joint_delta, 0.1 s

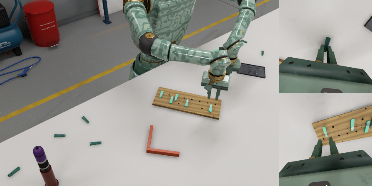R joints 98 30 -85 66 123 -104 -54, 642 -201 850, -1 12 -99, -84 -53 -6, 23. L joints 109 2 -117 73 126 -78 48, 552 -4 785, 0 0 -100, 64 77 -1, 11. Torso joints 211. Base. Camera 1151 -1011 1704, -58 45 -68, 61 79 1

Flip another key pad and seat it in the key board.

R479574533608552585521504 L522537526545504506482496 T498 B500500500
